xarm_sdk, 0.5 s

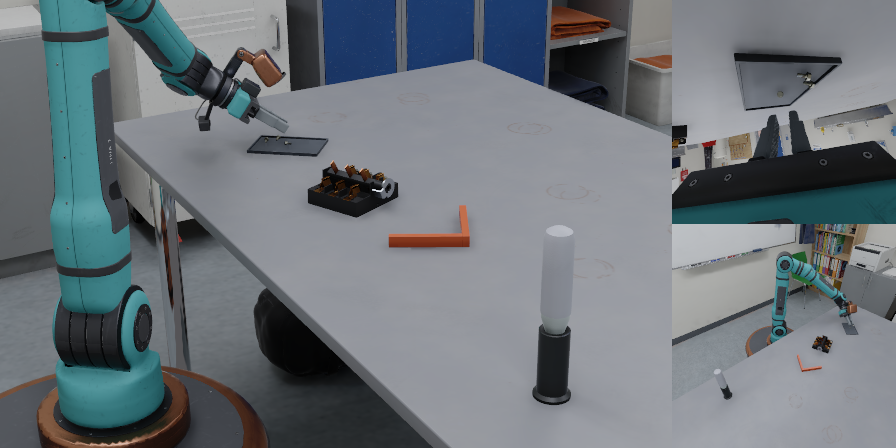R 665 18 49, 53 -62 -58, 76 65 0, 16. Base. Camera -1161 -1178 764, 79 47 -40, 49 -87 -3
arm.set_servo_cartesian([664.8, 17.6, 49.4, -179.8, 54.6, 130.4])
arm.set_gripper_position(123)
base.move(0.0, 0.0, 0.0)

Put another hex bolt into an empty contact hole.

arm.set_servo_cartesian([666.7, 18.3, 39.4, -179.6, 54.4, 130.1])
